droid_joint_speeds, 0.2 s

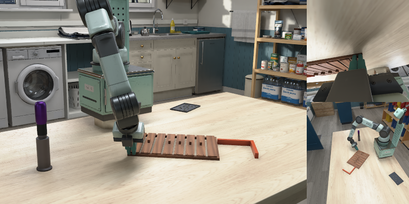R joints 40 68 19 93 -11 55 25, 359 -168 786, -41 39 -83, -69 -72 0, 6. Camera 1345 -839 1243, -77 59 -24, 61 79 1

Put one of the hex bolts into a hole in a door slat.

[0.00, 0.00, 0.00, 0.00, 0.00, -0.01, 0.00, 0.79]
